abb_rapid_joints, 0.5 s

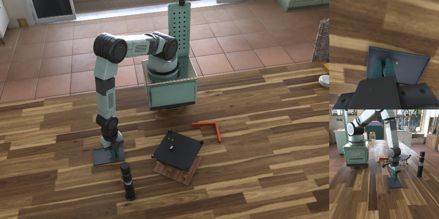R joints 46 57 2 112 7 10 -73, 314 -327 16, 5 1 -100, 36 -93 0, 10. Camera 1272 -223 1213, -71 11 -70, 18 98 -3
MoveAbsJ [46.0,56.8,1.6,111.8,6.8,10.3,-72.7], vmax, fine, tool0;
g_MoveTo 10.1;

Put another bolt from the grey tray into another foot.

MoveAbsJ [46.2,54.7,2.2,112.8,7.3,11.3,-72.0], vmax, fine, tool0;
g_MoveTo 0.1;
